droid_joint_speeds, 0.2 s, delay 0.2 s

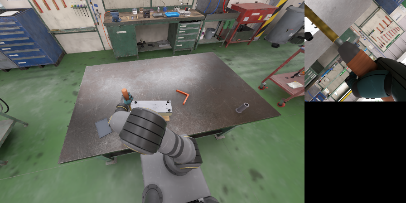R joints -81 29 -29 122 -93 66 60, 447 177 1047, 54 -84 -8, 84 55 -4, 0, tips 30 55 85, 16 30 59, 4 29 59. Torso joints 580. Base. Camera 11 145 1543, 58 -12 -80, -20 -98 0

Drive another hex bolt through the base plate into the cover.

[0.00, 0.01, 0.00, 0.00, 0.00, 0.00, 0.02, 1.00, 0.000, 0.000, 0.000, 0.000, 0.000, 0.000, 0.000, 0.000, 0.000, 0.000, 0.000, 0.000, 0.00]
